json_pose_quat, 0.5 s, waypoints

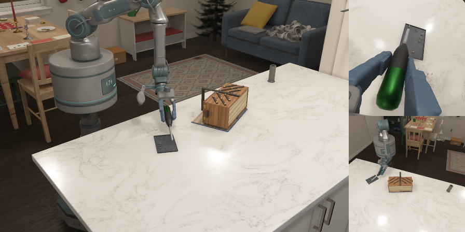R 524 -113 828, 32 -59 -74, -88 -48 0, 36. Base. Camera 1124 -1556 1674, -31 83 -47, 94 35 -1
{"arm": {"position": [0.524, -0.113, 0.828], "rotation": [0.182, 0.803, -0.477, 0.308], "gripper": 0.036}, "base": [0.000, 0.000, 0.000]}

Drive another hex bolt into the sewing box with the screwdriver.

{"arm": {"position": [0.530, -0.117, 0.819], "rotation": [0.185, 0.799, -0.484, 0.306], "gripper": 0.000}}
